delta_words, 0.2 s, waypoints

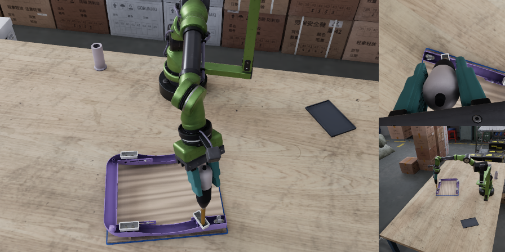R 37 746 553, 17 95 -26, -84 0 -54, 37. Camera 961, 0 71 70, 100 0 0

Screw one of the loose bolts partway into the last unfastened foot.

R away 1 ccw 7 close 37
